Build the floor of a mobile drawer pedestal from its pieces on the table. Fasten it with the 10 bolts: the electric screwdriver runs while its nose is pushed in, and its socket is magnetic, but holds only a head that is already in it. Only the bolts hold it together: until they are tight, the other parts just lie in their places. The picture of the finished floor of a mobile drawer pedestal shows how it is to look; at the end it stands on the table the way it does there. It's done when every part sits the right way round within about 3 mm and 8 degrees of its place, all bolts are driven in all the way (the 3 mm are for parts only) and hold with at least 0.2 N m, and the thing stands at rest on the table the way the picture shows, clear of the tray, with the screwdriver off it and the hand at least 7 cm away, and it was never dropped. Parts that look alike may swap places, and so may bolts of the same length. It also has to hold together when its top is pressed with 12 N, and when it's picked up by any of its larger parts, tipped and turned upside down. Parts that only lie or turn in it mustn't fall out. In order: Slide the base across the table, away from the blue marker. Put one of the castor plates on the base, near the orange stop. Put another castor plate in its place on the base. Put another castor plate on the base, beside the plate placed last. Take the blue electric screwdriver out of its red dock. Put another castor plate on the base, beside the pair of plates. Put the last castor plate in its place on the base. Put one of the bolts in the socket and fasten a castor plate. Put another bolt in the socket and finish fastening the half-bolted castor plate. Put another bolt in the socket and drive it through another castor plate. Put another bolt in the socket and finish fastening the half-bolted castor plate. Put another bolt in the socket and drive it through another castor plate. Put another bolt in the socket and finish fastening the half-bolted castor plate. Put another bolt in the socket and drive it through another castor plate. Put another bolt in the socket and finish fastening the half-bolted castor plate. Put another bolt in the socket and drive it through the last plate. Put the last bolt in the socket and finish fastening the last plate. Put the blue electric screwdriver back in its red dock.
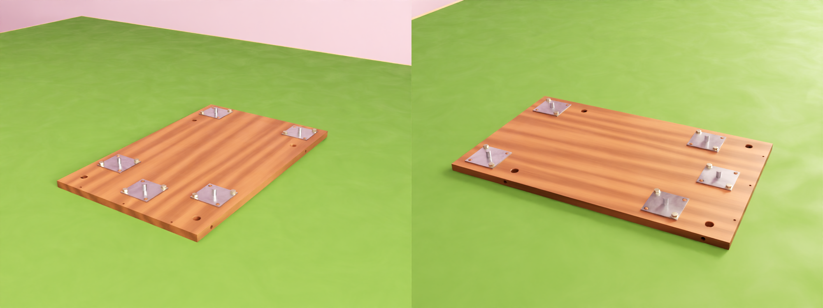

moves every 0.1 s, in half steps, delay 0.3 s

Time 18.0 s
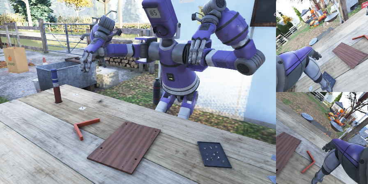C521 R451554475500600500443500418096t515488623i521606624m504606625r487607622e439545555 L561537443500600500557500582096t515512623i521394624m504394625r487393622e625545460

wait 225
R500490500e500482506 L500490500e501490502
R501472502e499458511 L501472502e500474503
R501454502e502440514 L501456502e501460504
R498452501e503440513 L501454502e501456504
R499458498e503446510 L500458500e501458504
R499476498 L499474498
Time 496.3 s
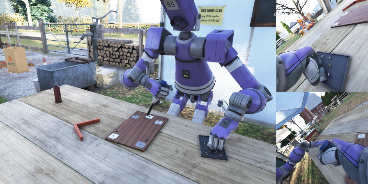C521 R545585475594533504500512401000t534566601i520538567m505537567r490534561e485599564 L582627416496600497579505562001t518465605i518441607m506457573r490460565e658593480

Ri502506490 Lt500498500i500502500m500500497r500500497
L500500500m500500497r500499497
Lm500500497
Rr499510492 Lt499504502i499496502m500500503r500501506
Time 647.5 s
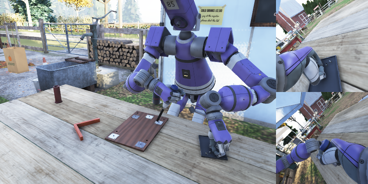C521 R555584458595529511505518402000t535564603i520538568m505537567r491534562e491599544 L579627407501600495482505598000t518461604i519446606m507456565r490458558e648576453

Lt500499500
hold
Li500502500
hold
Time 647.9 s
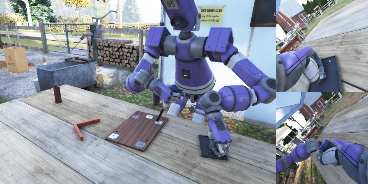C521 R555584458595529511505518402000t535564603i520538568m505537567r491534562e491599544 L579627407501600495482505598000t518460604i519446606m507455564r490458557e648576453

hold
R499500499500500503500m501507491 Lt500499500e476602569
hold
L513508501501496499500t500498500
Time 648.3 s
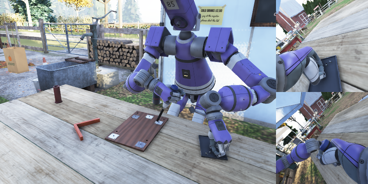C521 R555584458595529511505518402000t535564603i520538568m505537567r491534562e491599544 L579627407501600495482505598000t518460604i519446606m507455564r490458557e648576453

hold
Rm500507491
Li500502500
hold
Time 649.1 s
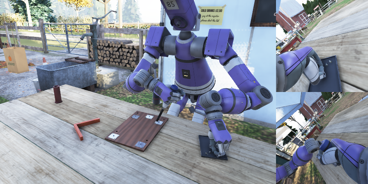C521 R555585458595530511505518402000t535564603i520538568m506537567r491534562e491599543 L579627407501600495482505598000t518460605i519447606m507455564r490458557e645589462

hold
Rm499507491
Rr498510492
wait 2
Rm500507491
Ri502507490
R500498500r500510492 L500504500
hold
R499496499500500500500i501507490 L500500500t500497499
R496494496499500499500 L501492501
R493490496497500494500 L500484500500502500500
R492486494497500492500 L500474500500504500500i500503499
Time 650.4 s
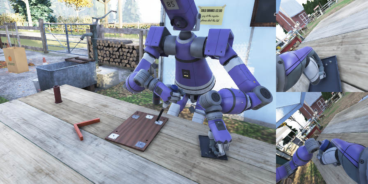C521 R555584458595530511505518402000t535564603i521538568m505537567r491534562e491599543 L579627407501600495482505598000t518460605i519447606m507455564r490458557e645589462

R490484496496502490500 L499472501500512500500
R489482494496502490500m501507491 L496474504501524499500
R489482494497502489500 L493480507501538499500t500497499
R490482493497500489500 L492482508503552500500
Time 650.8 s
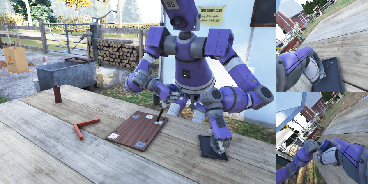C521 R554582457596525510506516401000t535564603i520538568m505537567r491534562e491599543 L579623408501600495484505599000t518460605i519447607m507455564r490458557e645588461

R490482493494502489500m500507491 L490486510504562499500
R489482494494502489500 L490488510504568499500i501504498e551442494
R489482494497502489500i500507490 L489490511503570500500
R487480493497502489500 L489490511501572499500
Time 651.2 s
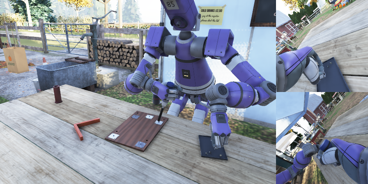C521 R552579456598517509506513401000t535564603i520538568m506537567r491534562e493600544 L578620409501600496509504599000t518460606i519447607m507455564r490458557e651582460

R490480493496502487500 L487490510501572499500t500496498
R489482494496500487500 L487488510501572499500
R489482494496500490500 L489488511500570497500
R489482494496502490500i501507490 L489488511497570497500
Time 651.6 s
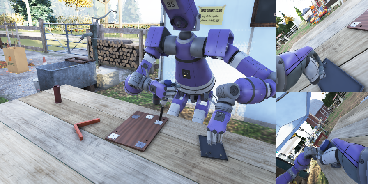C521 R549574454600507506506509401000t535564603i520538568m506537567r491534562e494601544 L575617412502600497561501579000t518460606i519447607m507455564r490458557e660571459

R490480493496502487500 L487490513497572497500
R490482493496502487500 L487490513497570497500
R490482493496502487500m499507491 L486490514496572496500
R489482494497502489500 L486488514494572497500
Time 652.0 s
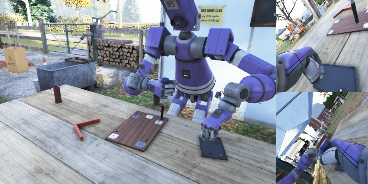C521 R547570453600499506506506400000t535564603i520538568m506537567r491534562e496602543 L573615414502600496589500545000t518460606i519447608m507455564r490458557e661564457

R489482494496502490500 L486488514493572496500
R490482493494502489500 L484488516490572499500
R490482493496500487500m500507491e506500494 L486488517489570500500
R490482493496500487500 L487488518487570501500
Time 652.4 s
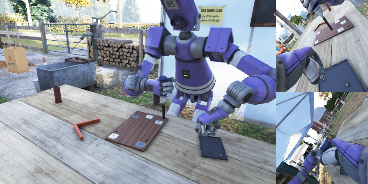C521 R544566452599489504505503400000t535564603i520538568m505537567r491534562e499603542 L570612417501600491599498489000t518460606i519447608m507455564r490458557e657565454

R489482494496502490500r499510493e496496499 L486488517486568506500
R489482494497502489500e493496499 L486490517486568509500
R489480494496502487500e494496497 L486490520483568511500
R490480493496502487500 L484494521482566516500
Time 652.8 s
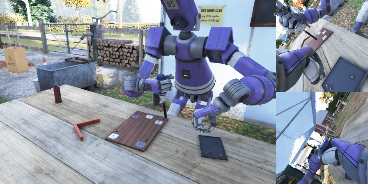C521 R542562450598481504504499400000t535564603i520538568m505537567r491534562e500603541 L567610420496599484585496447000t517460606i519447608m507455564r490458557e650568450

R492480494496502487500e499498496 L484496521483564520500
R492482494497502489500r499510492 L486498520486562525500
R490482493496502490500e497496494 L483498520487560533500t501497499
R492482492494502489500m501507491e499496493 L482502521489556540500
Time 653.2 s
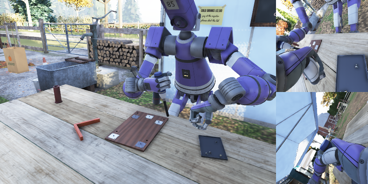C521 R540558449596471504502496400000t535564603i520538568m505537567r491534562e500603540 L563608424475595479546493412000t517460606i519447608m507455564r490458557e644570448

R496486490496500490500 L482504521493550544500
R500490489497500492500e501496490 L482506521499544549500
R506492486499500493500 L480506520502540552500
R511498480m500507491 L477506517506534551500
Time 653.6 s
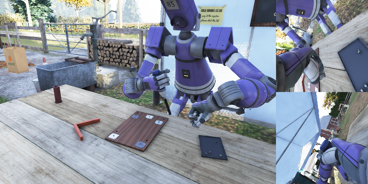C521 R538554447593463504501492400000t535564603i520538568m506537567r491534562e500602539 L558608429445583488508491401000t518460606i519447608m507455564r490458557e643573449

R517502480 L476506516507526544500
R518506479500502500500 L473504513506516531500
R518508482 L473502510503510520500
R516506484 L477500506500506508500
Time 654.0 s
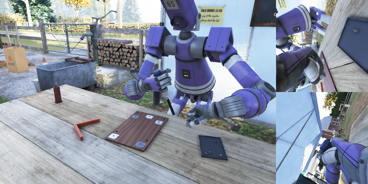C521 R539553444591459504501492400000t535564603i520538568m506537567r491534562e501602536 L553608433421561506486491401000t518460606i519447608m507455564r490458557e641579452

R511504489 L482498504
R507500493 L489498503500500500500
R503500497
L499500501
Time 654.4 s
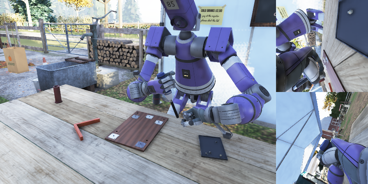C521 R542554440591458503500491400000t535564603i520538568m506537567r491534562e505602533 L548608435413547515478491403000t518460606i519447608m507455564r490458557e636583453

Rm499507491
hold
hold
hold
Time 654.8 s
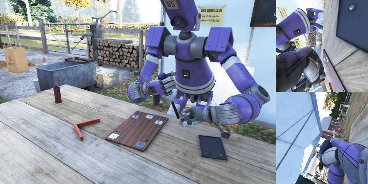C521 R543555439591458503500492400000t535564603i520538568m506537567r491534562e505601533 L546607436413546515478491403000t518460606i519447608m507455564r490458557e635584453

Rm500507491
hold
Ri502507490
hold
hold
hold
Ri501507490
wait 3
Rm501507491 L499496499
L497492497
L497490497
Ri500507490m500507491 L497490497
L497490497
L499492499
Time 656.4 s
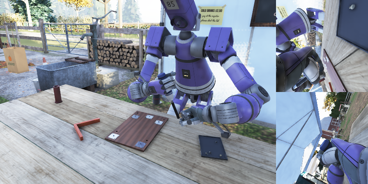C521 R543555439591458503500492400000t535564603i520538568m506537567r491534562e505601533 L546607436413547515478491403000t518460606i519447608m507455564r490458557e634583452

L500494503
hold
L500496503
hold
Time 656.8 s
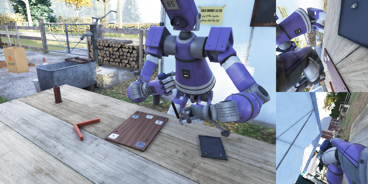C521 R543555439591458503500492400000t535564603i520538568m506537567r491534562e505601533 L545605435413547515478491403000t518460606i519447608m507455564r490458557e634583452

L500496503e504494496
L500496503
Ri501507490 L500496503
L497496503
